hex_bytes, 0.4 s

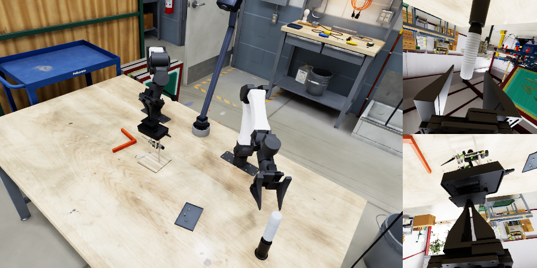R -156 676 996, -31 83 -47, 84 0 -55, 6. L 297 734 598, 4 25 -97, 100 0 4, 66. Camera 921, 5 60 80, 100 -9 0

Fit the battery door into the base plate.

82780682B80C8137F1FFF8007FF8008008008001ED
